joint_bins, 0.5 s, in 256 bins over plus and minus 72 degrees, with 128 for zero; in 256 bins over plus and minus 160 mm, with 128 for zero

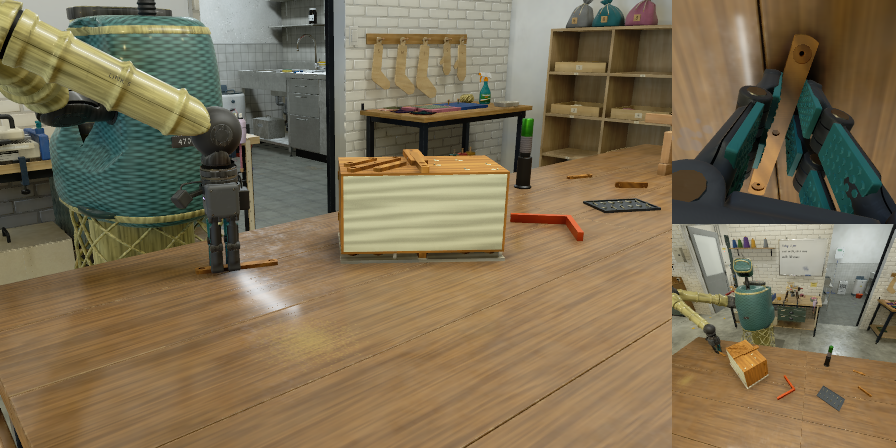R joints 119 37 51 123 -81 -61 6, 596 -115 20, -1 0 -100, -94 35 1, 15. Torso joints 507. Base. Camera 1514 -576 387, -75 59 -29, 62 79 -1

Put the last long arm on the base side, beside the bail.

132 121 134 123 137 116 104 0 128 128 128 128
